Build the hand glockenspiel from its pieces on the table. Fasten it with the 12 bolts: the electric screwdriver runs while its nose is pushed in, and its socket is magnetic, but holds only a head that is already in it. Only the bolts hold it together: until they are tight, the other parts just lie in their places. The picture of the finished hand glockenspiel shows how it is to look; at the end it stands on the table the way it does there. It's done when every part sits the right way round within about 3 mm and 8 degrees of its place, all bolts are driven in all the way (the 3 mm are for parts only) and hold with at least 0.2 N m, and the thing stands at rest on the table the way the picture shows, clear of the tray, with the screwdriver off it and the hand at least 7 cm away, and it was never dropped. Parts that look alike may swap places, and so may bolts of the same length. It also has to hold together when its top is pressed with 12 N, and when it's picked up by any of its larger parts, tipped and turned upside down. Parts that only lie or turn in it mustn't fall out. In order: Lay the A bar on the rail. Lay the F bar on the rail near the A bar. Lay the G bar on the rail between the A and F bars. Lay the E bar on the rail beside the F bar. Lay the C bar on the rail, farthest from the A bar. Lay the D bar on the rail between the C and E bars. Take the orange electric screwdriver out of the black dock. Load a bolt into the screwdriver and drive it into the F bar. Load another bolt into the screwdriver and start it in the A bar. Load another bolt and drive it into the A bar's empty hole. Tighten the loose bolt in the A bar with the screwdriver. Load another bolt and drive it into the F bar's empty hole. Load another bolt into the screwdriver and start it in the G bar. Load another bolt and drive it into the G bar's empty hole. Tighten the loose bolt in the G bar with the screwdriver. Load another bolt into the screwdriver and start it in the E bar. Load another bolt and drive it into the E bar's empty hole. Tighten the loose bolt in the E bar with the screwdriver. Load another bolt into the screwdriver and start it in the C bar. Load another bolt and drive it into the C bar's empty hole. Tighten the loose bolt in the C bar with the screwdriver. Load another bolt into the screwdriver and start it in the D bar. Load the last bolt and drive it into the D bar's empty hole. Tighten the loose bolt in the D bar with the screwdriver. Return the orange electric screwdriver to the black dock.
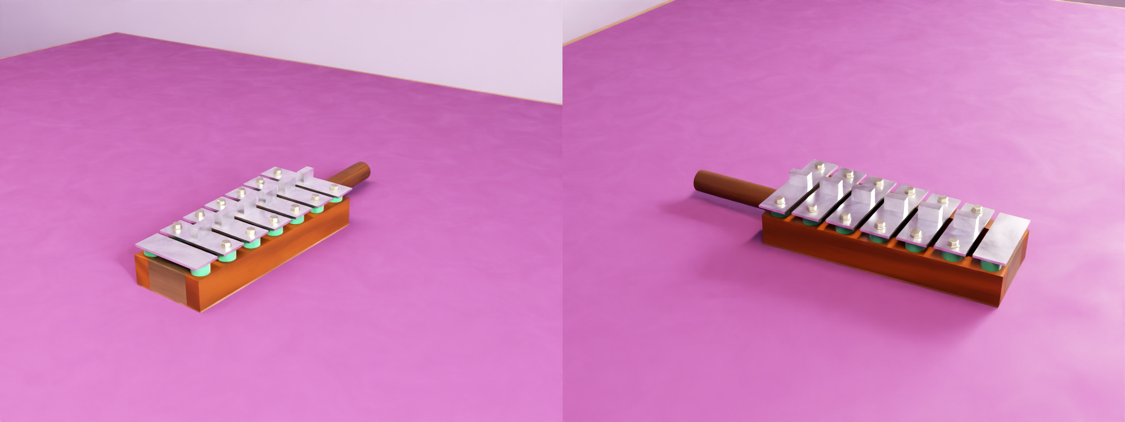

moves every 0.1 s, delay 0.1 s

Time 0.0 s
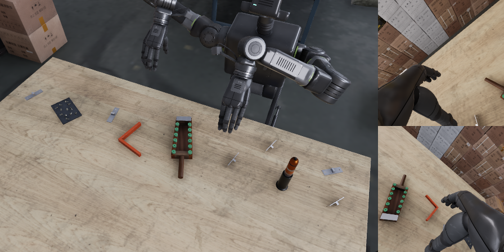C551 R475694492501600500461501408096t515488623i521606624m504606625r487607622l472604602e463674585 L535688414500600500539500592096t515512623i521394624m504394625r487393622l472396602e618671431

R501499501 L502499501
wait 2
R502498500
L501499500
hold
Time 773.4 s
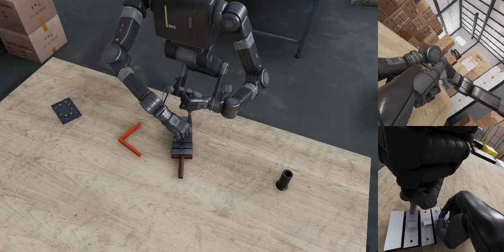C551 R498763455514596522585500447000t517540606i519550608m507545564r490542557l478542552e424712518 L495722482433492574574509567000t565405579i521463571m505467566r489468565l470450575e587747525

L499498500
L500498500
L501499500
L501499501
L500499502
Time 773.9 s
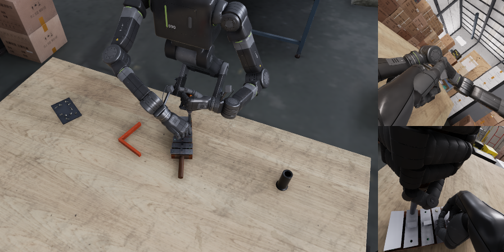C551 R498763455514596522585500447000t517540606i519550608m507545564r490542557l478542552e424712518 L496722481433492574574509567000t566405579i521463571m505467566r489468565l470450575e587747525

hold
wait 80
L500500502
L499501502
R499500500 L498502501
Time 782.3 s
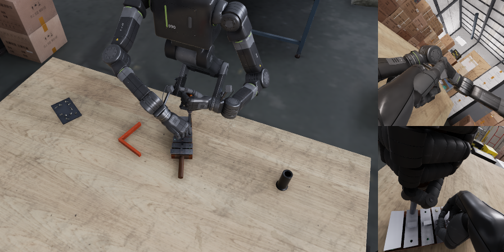C551 R498763455514596522585500447000t517540606i519550608m507545564r490542557l478542552e424712518 L496722482433492574574509567000t566405579i521463571m505467566r489468565l470450575e587747526

R499501500 L498504501
R498502500 L498506501
R498503500 L498506501
R499503500 L499505501
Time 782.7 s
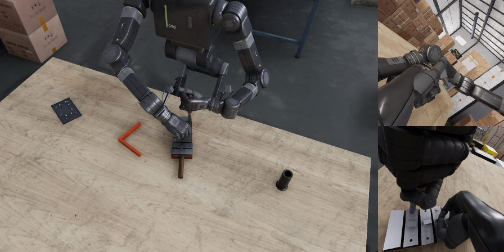C551 R498764455514596522585500447000t517540606i519550608m507545564r490542557l478542552e425712518 L495723482433493574574509567000t566405579i521463571m505467566r489468565l470450575e586747526

R500502501 L499504500
R500502501
Rt501503499
Ri501497498
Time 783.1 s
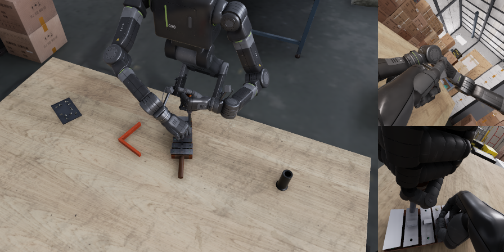C551 R498764455514596522585500447000t518540605i519550608m507545564r490542557l478542552e425713518 L495723482433494574574509567000t566405579i521463571m505467566r489468565l470450575e587747525

hold
hold
Rt500503499 L500501499
L500499499
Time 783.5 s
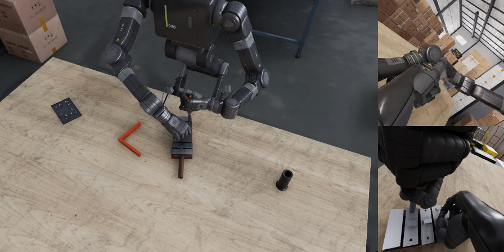C551 R498764455514596522585500447000t518540605i520550608m507545564r490542557l478542552e425713518 L495723482433493574574509567000t566405579i521463571m505467566r489468565l470450575e587747525

L500497500
L500498500
L500499500
hold
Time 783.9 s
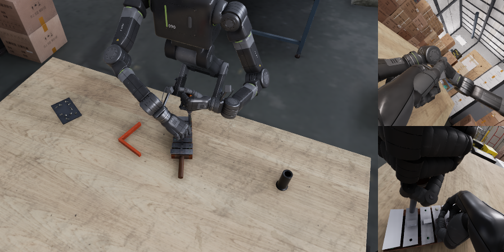C551 R498764455514596522585500447000t518540605i520550607m507545564r490542557l478542552e425713518 L495722482433493574574509567000t566405579i521463571m505467566r489468565l470450575e587747525

hold
hold
hold
hold
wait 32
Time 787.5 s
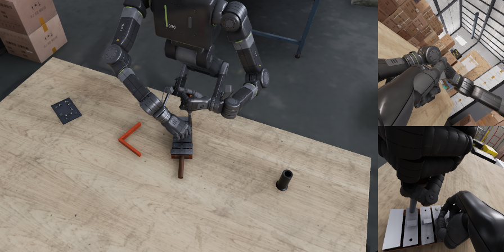C551 R498764455514596522585500447000t518540605i520550607m507545564r490542557l478542552e425713518 L495722482433492574574509567000t566405579i521463571m505467566r489468565l470450575e587747525

hold
hold
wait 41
L499498501
L499495501
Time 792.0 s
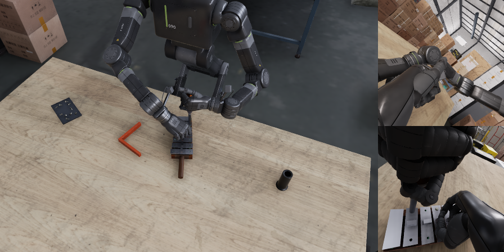C551 R498764455514596522585500447000t518540605i520550607m507545564r490542557l478542552e425713518 L495722482433492574574509567000t565405579i521463571m505467566r489468565l470450575e587747525

L499491502
L499486502m500498496
L499487502
L500491501
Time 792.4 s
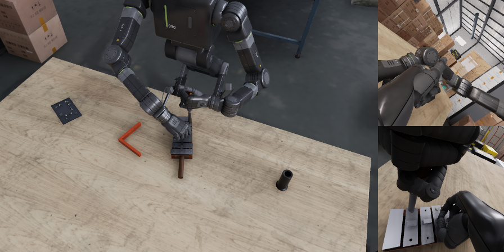C551 R498764455514596522585500447000t518540605i520550607m507545564r490542557l478542552e425713518 L495718482433492574574509567000t565405579i521463571m505467566r489468565l470450575e587747525

L500495500
hold
hold
hold
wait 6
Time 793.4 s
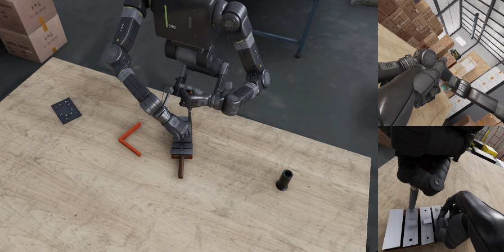C551 R498764455514596522585500447000t518540605i520550607m507545564r490542557l478542552e425713518 L495717482433492574574509567000t565405579i521463571m505467566r489468565l470450575e587746524

hold
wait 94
R499501502
R499499502
R498496502
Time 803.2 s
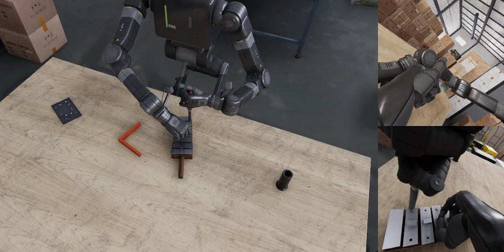C551 R498764455514596522585500447000t518540605i520550608m507545564r490542557l478542552e425713518 L495717482433492574574509567000t565405579i521463571m505467566r489468565l470450575e587746524

R493491502500501500500
R487486503500502500500e484492502
R476486506500504500500t500501499i500499498m500500502r500500501l501499501
R466489509500505499500t500498500i499504499m500499505r500500502l501498503
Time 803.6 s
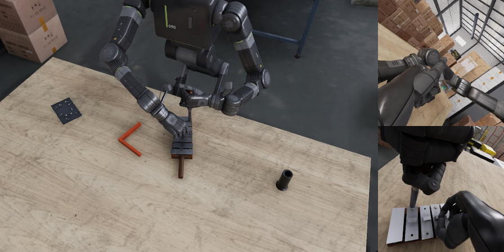C551 R493760456514597522583500445000t518540605i520551608m507545565r490542557l478541552e418710519 L495717482433492574574509567000t565405579i521463571m505467566r489468565l470450575e587747524

R455494511500507499500t500495501i499508500m500498508r500499506l501498506
R448498512500508499500t500494501i499508500m500498506r500499504
R444500513500508498500t500496501i499505501m500499504
R444500515500508498500m500500502r500500502l500500502e461499532
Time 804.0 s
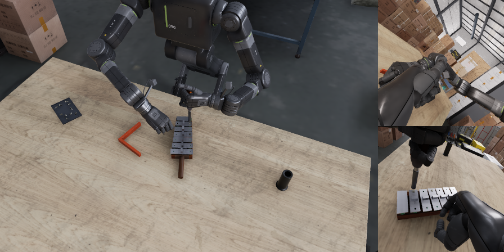C551 R470759461519596519576498435001t518535606i518559608m507542573r490541563l479539558e402712530 L495717482433492574574509567000t565405579i521463571m505467566r489468565l470450575e587747524

R444499516500508499500l500500502
R444498516500509499500m499501501r500500502
R444499516500509499500r500500502
R444499516500509499500
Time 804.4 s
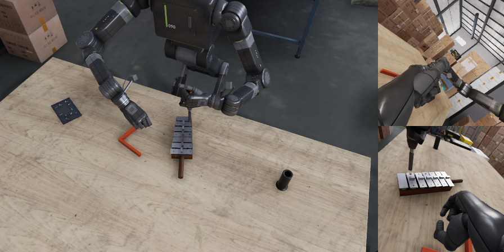C551 R451759466522596517568497427002t518534606i518560608m506543574r490541565l479539560e388711544 L495717482433492574574509567000t565405579i521463571m505467566r489468565l470450575e587746524

R445501516500508498500r500499501
R445503515500508498500e479495532
R444504513501508499500
R444503511501509499500
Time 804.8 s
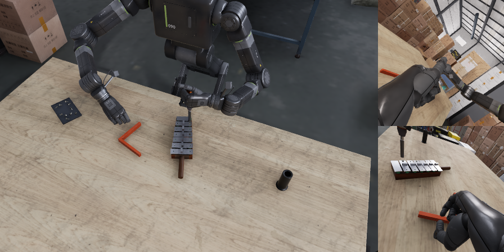C551 R428760472526596514559495420002t518534606i518560608m506543574r490540566l479539560e379709558 L495717482433492574574509567000t565405579i521463571m505467566r489468565l470450575e587746524

R445502512500508499500
R444502514500508499500 L500499501
R444503514500509499500
R446503513500509499500e492494520
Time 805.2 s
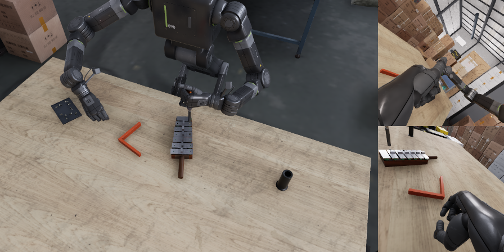C551 R403762477530595510547494412002t518534606i518560608m506543574r490540566l479539560e375708568 L495717482433492574574509567000t565405579i521463571m505467566r489468565l470450575e587746524

R446503512500508499500
R445503511500508499500
R444503512500509499500
R445502514500509499500
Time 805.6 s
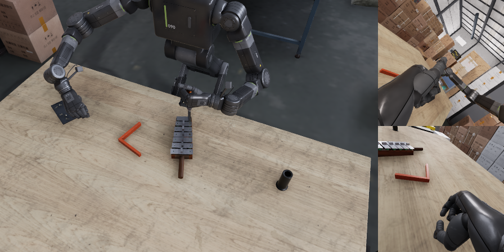C551 R383763481532594507538493408002t518534606i518560608m506543574r490540566l479539560e373707574 L495717482433492574574509567000t565405579i521463571m505467566r489468565l470450575e587747524

R447503515500509499500e498496505
R449506515500508499500
R452510513500508499500
R456515511500508499500
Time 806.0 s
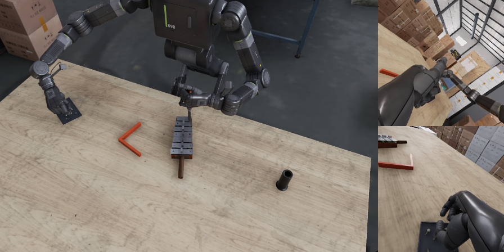C551 R362766487535594502526493404002t518534606i518560608m506543574r490540566l479539560e373706574 L495717482433492574574509567000t565405579i521463571m505467566r489468565l470450575e587746524

R466518508500506500500
R477517505500504500500
R488514503500503501500
R496508501
